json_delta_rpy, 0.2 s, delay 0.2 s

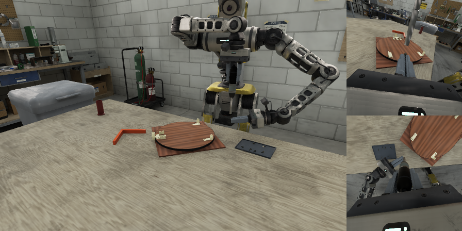R 397 116 293, 0 0 -100, 0 -100 0, 31. L 390 130 98, 31 -94 -15, -95 -31 0, 2. Base. Camera 1280 328 481, -80 -47 -37, -49 87 -4

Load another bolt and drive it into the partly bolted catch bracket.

{"right": {"position": {"x": -0.4, "y": 0.9, "z": 0.3}, "grip": 0.19}, "left": {"grip": 0.00}}
